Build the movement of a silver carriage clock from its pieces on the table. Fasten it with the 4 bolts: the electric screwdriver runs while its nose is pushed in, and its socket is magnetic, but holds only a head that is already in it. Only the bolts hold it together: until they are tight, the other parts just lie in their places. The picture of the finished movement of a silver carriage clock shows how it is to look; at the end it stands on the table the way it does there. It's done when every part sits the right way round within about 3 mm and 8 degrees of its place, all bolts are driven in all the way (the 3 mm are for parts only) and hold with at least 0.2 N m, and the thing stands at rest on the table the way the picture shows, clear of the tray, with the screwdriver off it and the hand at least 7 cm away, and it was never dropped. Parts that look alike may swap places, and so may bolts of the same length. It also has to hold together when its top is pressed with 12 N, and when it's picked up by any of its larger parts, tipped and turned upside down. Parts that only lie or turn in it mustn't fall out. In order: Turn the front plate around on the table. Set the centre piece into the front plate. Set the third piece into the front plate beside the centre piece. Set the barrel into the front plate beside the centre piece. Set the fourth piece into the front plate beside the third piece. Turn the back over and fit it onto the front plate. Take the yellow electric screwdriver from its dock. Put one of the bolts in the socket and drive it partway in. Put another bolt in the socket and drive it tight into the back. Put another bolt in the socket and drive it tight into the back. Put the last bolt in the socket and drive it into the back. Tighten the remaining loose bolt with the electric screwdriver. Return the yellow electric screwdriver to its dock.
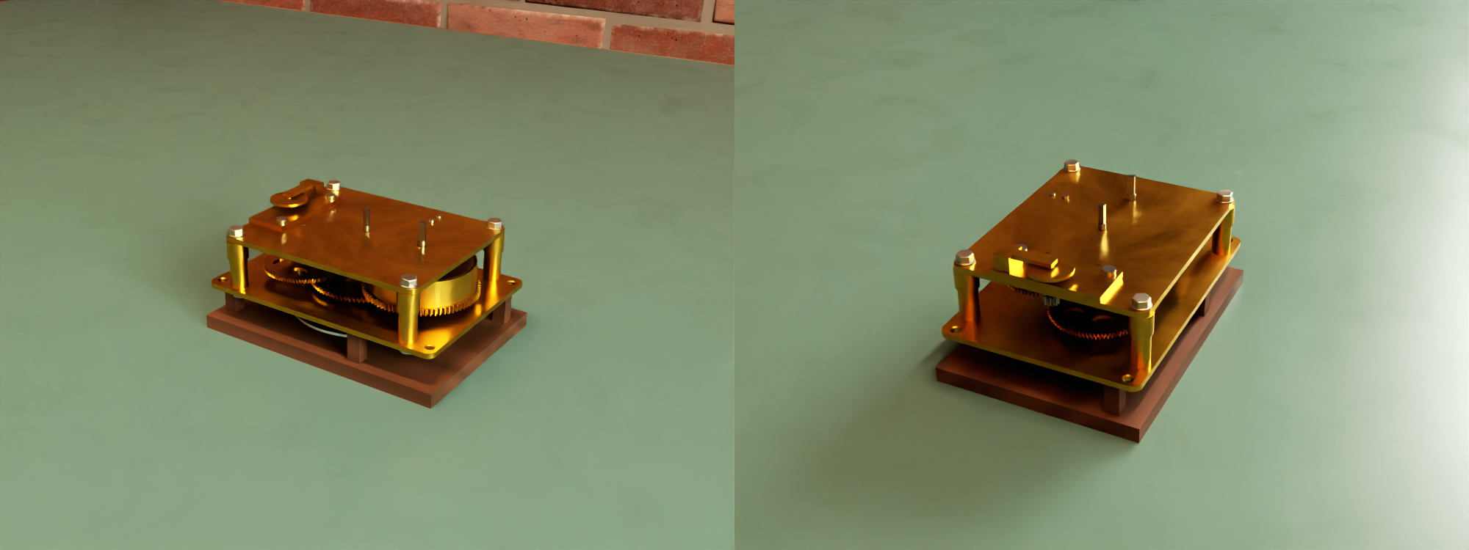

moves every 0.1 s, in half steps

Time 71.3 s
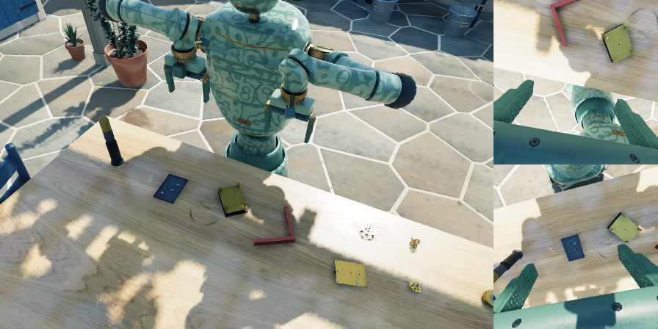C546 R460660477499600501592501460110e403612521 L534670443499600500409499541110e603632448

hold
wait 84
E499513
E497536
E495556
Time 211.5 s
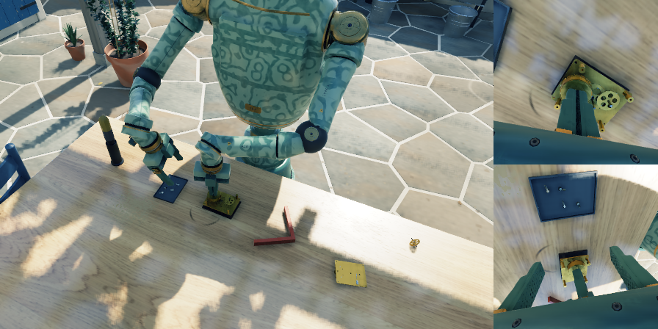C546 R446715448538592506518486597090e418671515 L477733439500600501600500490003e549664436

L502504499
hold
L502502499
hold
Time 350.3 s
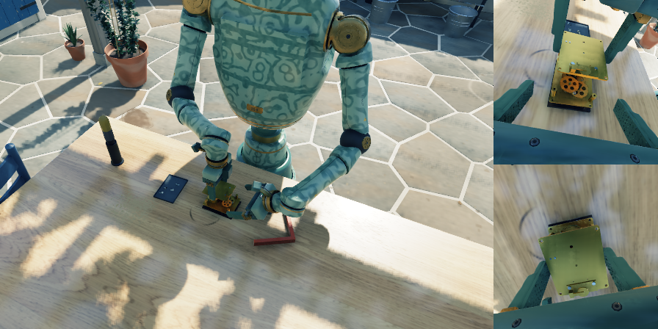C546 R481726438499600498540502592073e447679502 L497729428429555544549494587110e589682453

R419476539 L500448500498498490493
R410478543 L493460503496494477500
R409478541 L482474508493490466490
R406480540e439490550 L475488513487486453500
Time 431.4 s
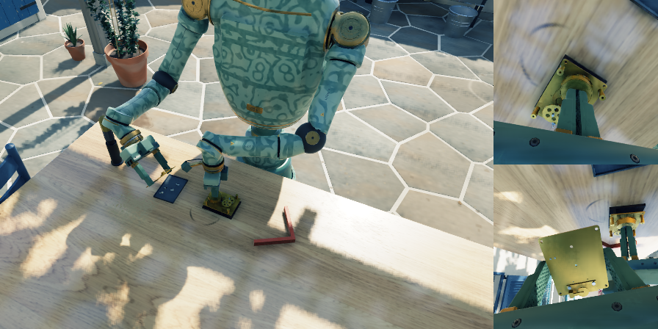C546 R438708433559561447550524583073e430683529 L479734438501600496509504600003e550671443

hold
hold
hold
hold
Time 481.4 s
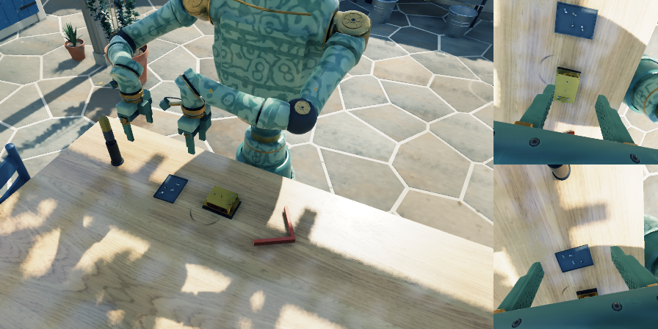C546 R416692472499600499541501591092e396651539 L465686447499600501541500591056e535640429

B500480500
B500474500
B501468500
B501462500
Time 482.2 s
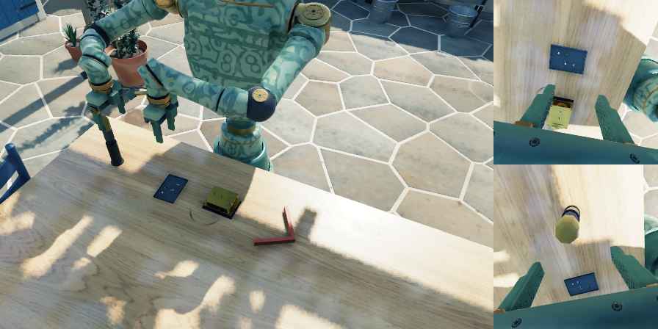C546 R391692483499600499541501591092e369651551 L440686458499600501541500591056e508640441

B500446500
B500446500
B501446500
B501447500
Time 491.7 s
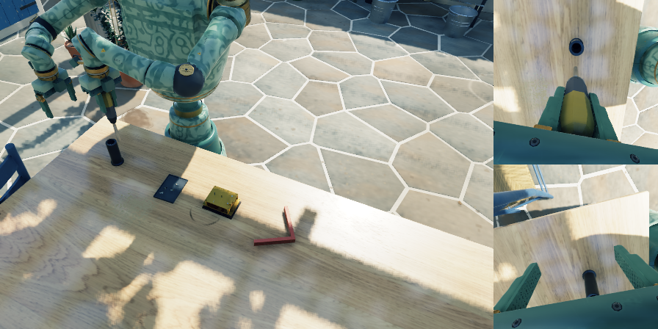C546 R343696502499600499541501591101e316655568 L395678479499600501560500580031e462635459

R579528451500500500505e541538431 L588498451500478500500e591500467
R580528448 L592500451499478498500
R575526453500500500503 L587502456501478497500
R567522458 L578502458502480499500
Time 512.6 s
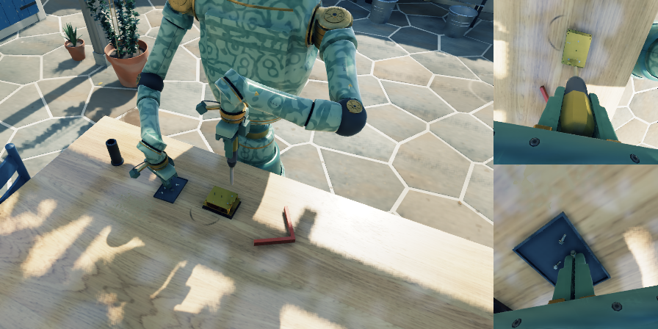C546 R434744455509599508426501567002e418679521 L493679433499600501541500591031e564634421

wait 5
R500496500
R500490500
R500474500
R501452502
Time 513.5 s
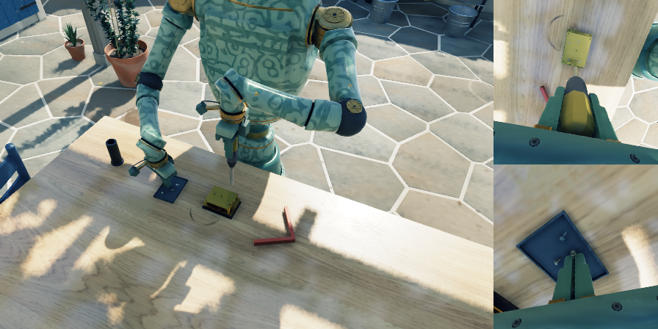C546 R434740455509599508426501567002e418679521 L493679433499600501541500591031e564634421

R503444501500512496500
R508454499501530488500e490498507
R510466498503548481500
R513478499504558476500
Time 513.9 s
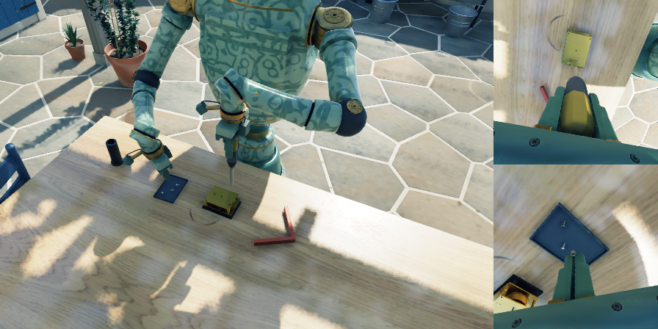C546 R435732455518598506441506581002e415678523 L493679433499600501541500591031e564634421

R513484499505560473500
R513486499507560473500
R513484499511560471500
R513484499515560469500e502506519
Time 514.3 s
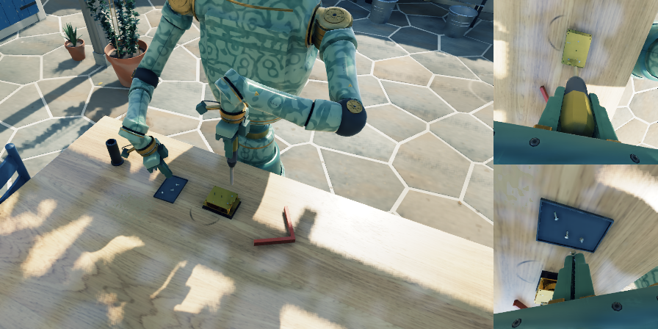C546 R438728455541591498489507599002e413678527 L493679433499600501541500591031e564634421

R513484499517558470500
R512482497519554469500
R510484498523554468500
R512484497525552469500
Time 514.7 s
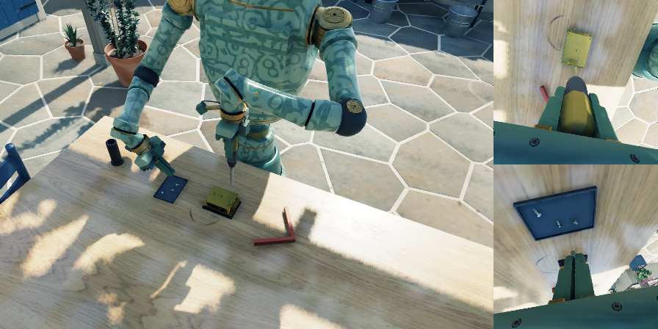C546 R441725454558581491530489595002e413679530 L493679433499600501541500591031e564634421

R511484500530550469500
R511486500532550468500
R511488500533548467500
R510490498536546468500e505504506
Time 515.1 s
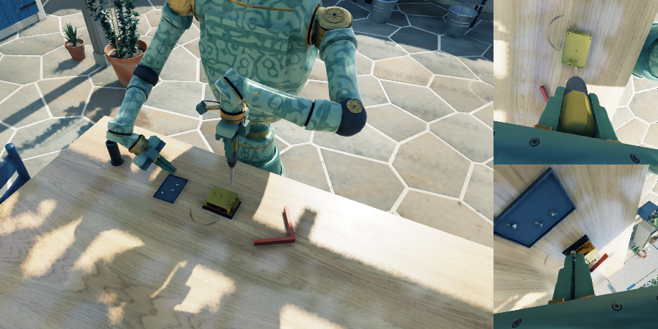C546 R444722454571568485555459573002e412679533 L493679433499600501541500591031e564634421

R508490499539544469500
R511492500543542469500
R509492500543540469500
R508492499545538469500
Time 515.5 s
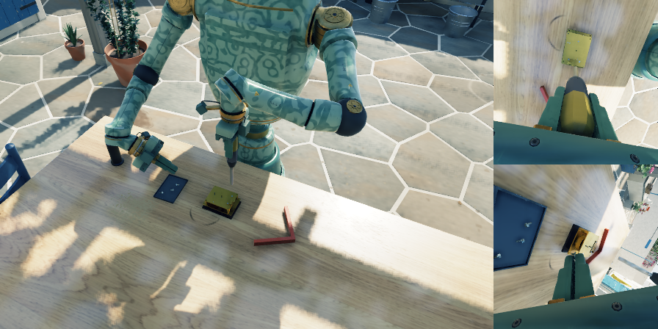C546 R446720454581556481559428536002e412679534 L493679433499600501541500591031e564634421

R508492499545536469500
R508492499547534468500
R507494501549532467500
R507494501551530468500
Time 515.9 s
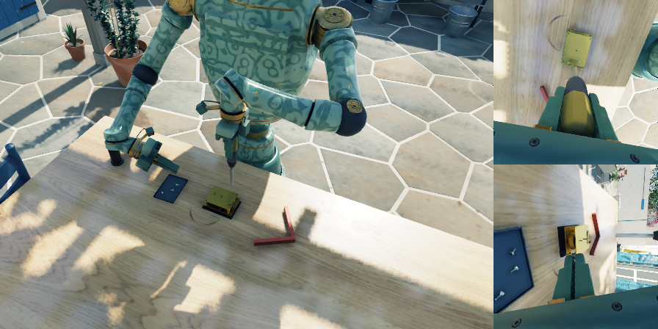C546 R448718453588543479543410494002e412679534 L493679433499600501541500591031e564634421

R506496499553530472500 L496498502500498500500
R506498499555528475500 L491500504500494500500
R509500500555526477500 L478502510500486500500
R506502499559524480500 L465502516500476500500
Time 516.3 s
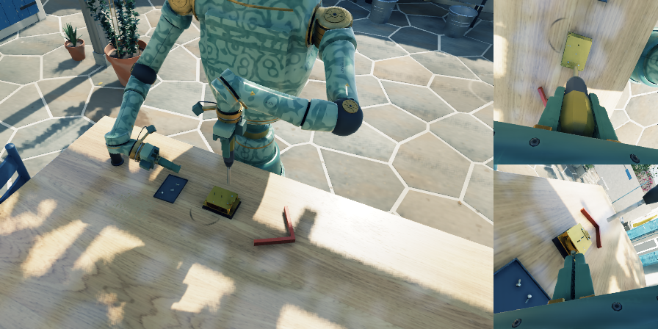C546 R449718453590537477524414456002e410678534 L491679434499600501536500593031e562634421

R504504500560524482500e497496497 L453504521500468500500
R504506500559524484500 L443506524500462500500
R507508501561524484500 L437508526498458501500
R507506501561524484500 L435508527498458501500
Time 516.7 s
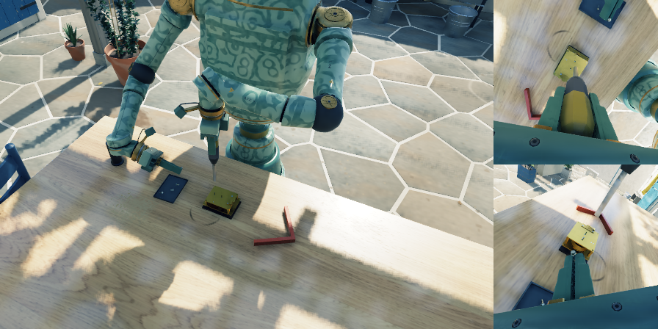C546 R451719452591535477500445416002e409677533 L477681439499600500506500600031e550632422

R504506500561524485500 L437508526501460502500e439502515
R504506500561522485500 L443508524501464502500
R509508500557522485500 L449510523501470502500
R514510498547520487500 L456508520498480501500
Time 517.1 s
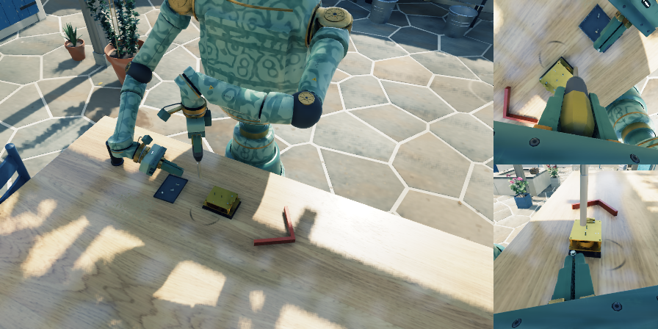C546 R452721451591535477481486403002e407676532 L466684444499600501482499598031e537632426

R524516496535514491500 L466508517498490501500
R536522492520508495500 L475508513
R536524492508504499500 L484508509
R528518494 L490504507
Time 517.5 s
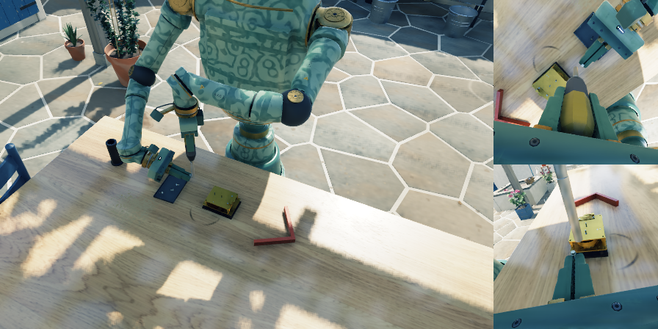C546 R458726449591535477475500403002e410677530 L461686446499600500480500598031e532633428

R516510497
hold
hold
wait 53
R500498500
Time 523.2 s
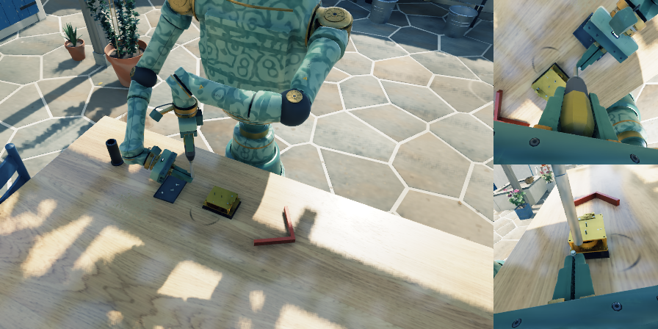C546 R460726449591535477475499403002e412678529 L461686446499600500480500598031e531633429

R501496497
R503494492
R503494488
R503492488 L500498500500502500500
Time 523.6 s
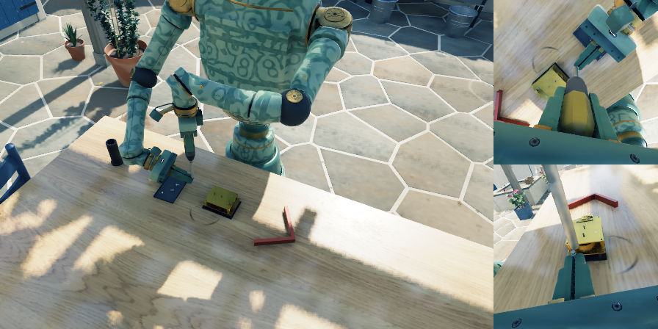C546 R460725447591535477475500403002e412678528 L461686446499600500480500598031e531633429

R503490492 L500498500500504500500
R501490497 L501496502500510500500
R500492500 L501496502500520500500
R501494502 L501498502500528500500
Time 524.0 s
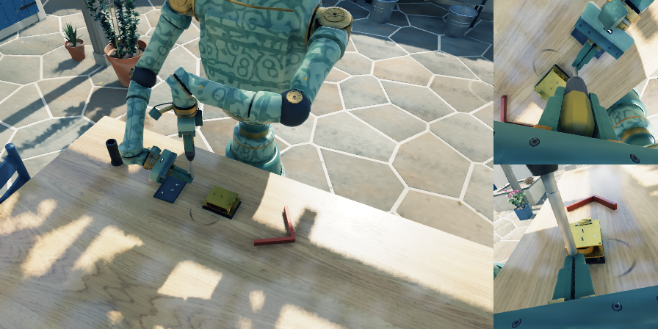C546 R460724446591535477475499403002e411677527 L460686446499600500491500600031e531634429

L501498502500532500500
L501500502500534500500e501516506
R500496500 L501500502500536500500
L501500502500538500500
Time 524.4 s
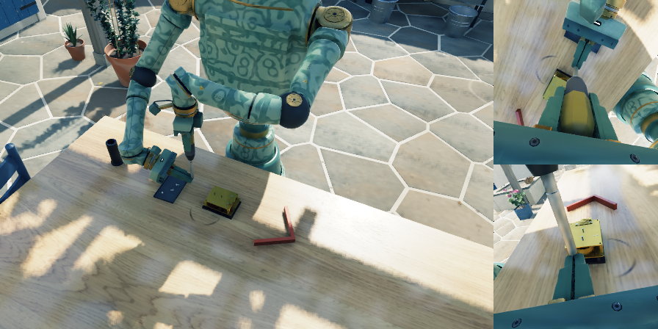C546 R460724447591535477476500403001e411677527 L460686446499600500516500599031e531636430

L501500502500538500500
L500500500500536500500
L500500500500536500500
L501500502500536500500
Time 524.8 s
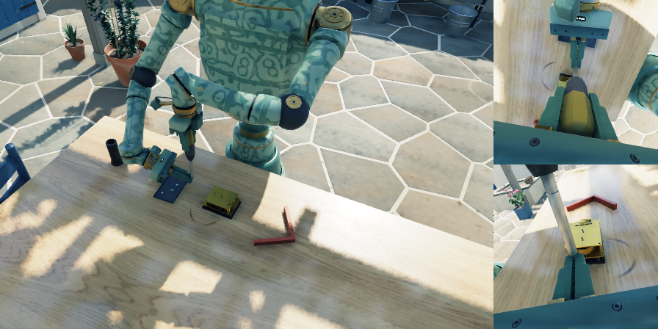C546 R460724446591535477475500403002e411677527 L460686446499600500543500590031e531638430

L501500502500538500500
L501500502500538500500
L502500499500536500500
R502498499 L503500501500536500500e501518506
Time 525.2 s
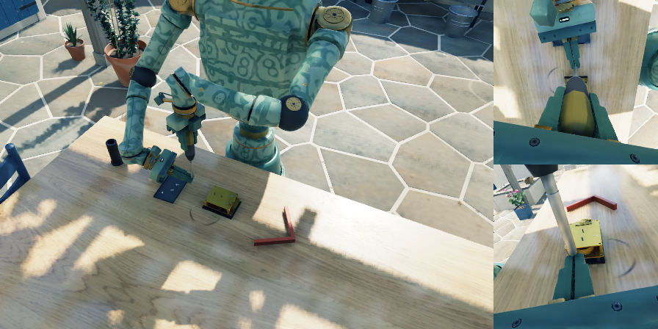C546 R460724446591535477475499403001e411677527 L460686446499600500566500576031e531639431

L503500501500536500500
L501500502500538500500
L500500500500536500500
L501500502500526500500
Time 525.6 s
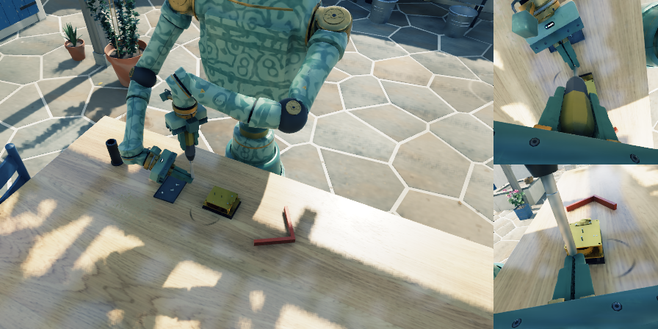C546 R460724446591535477475499403002e411677527 L460686447499600500582501558031e531642432

L501500502500506500500
L501500502500488500500
L501500502500478500500
R500496500 L501498502500482500500
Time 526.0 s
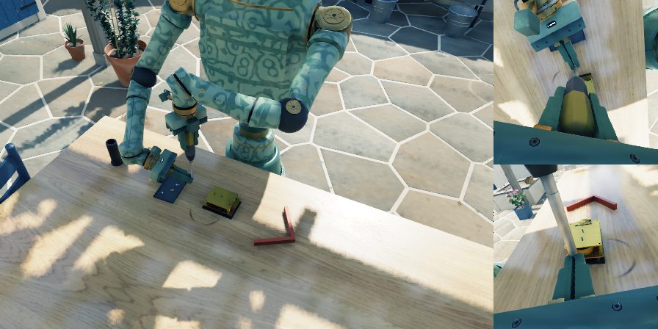C546 R460724446591535477476500403002e412677527 L460686447499600500578501562031e531642432

L500498500500490500500
hold
L501500502
L501500502
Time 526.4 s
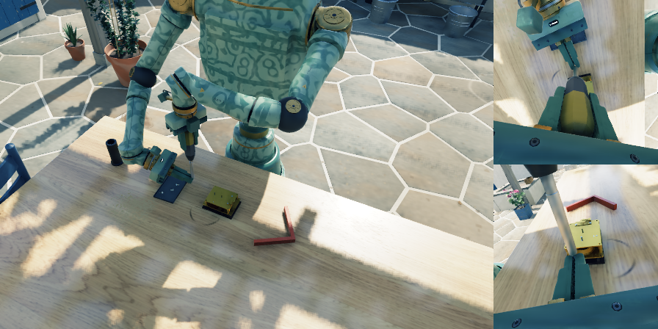C546 R460724446591535477476499403002e411677527 L460686447499600500577501564031e531641432

hold
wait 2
L501500502500496500500
L501500502500492500500
L500500500500484500500
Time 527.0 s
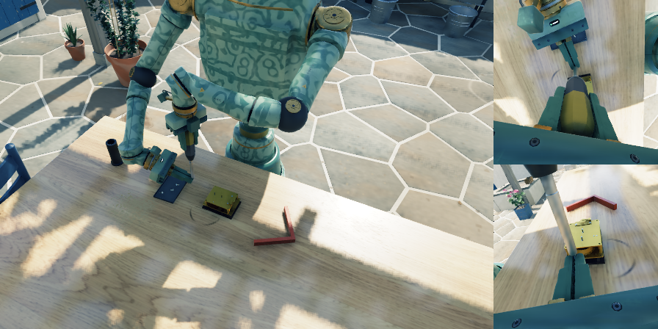C546 R460724446591535477476499403002e411677527 L460686447499600500576501565031e531641432

L500500500501476502500
L501500502501470502500
L501500502500466500500
L501500502500464500500
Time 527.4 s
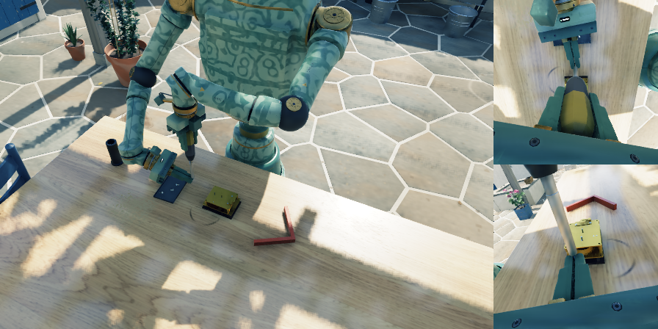C546 R460724446591535477475499403001e411677527 L460686446499600500559501580031e531639431

L501500502502462499500e501500497
L501500502503462501500
L501500502501464502500
L501498502500464500500
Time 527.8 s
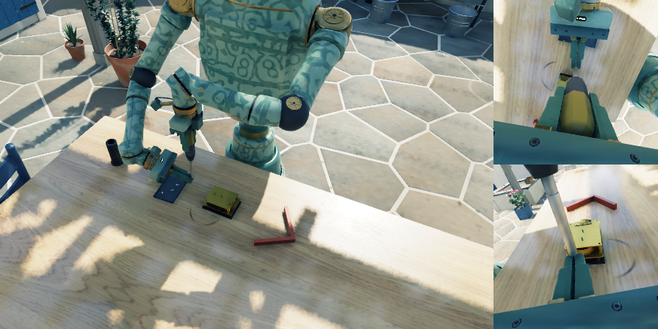C546 R460724446591535477475500403002e411677527 L460686446499600500535501594031e531638430

L501500502502462499500
L500500500502462499500
R499498503 L501498502501464502500
L501496502501464502500
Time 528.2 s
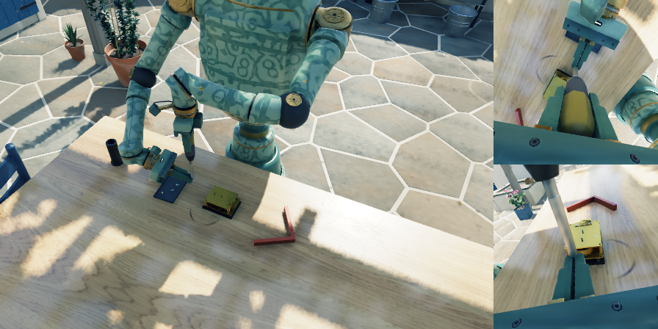C546 R460723446591535477476499403002e411677527 L460686446499600500512500599031e531636429

L501496502502464499500
L500496500502464499500
L501498502500464500500
L501498502500462500500e500496500
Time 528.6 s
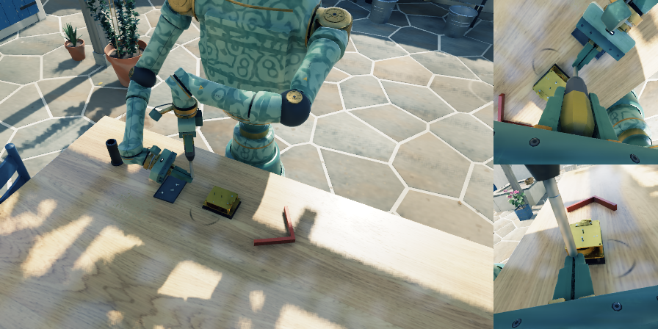C546 R460724447591535477475499403001e411677527 L460687446499600500481500598031e531633429

L501496502500466500500
L501496502500486500500
L500496500500508500500
L500496500502518499500
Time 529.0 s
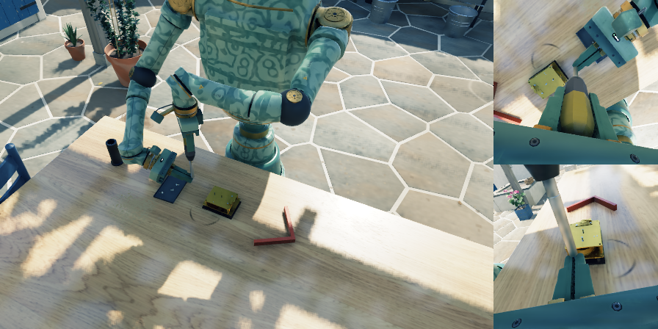C546 R460723447591535477475499403002e411677527 L461686446499600500470500596031e531633429

L501496502500520500500
L501496502500514500500
hold
hold
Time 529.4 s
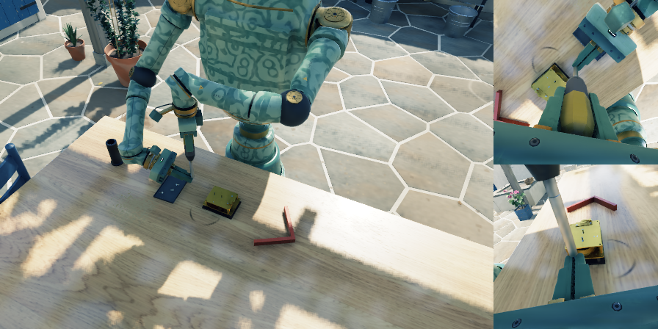C546 R460723447591535477475499403002e411677527 L460686446499600500480499598031e531634429

hold
hold
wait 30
R500500500500500500514
R500500500500500500512
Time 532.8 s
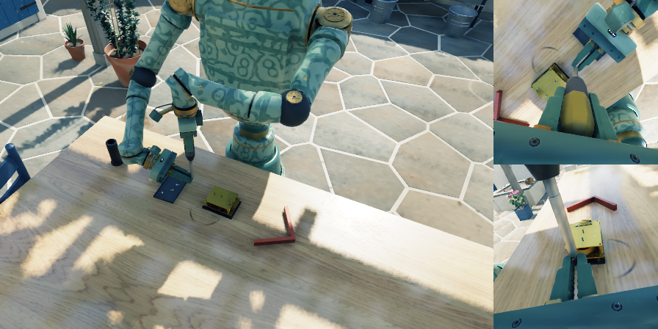C546 R460724447591535477475500403016e411677527 L460686446499600500480499598031e531634429

hold
hold
R501498502 L501496502
R496496502 L501492502
R495496502 L501484502
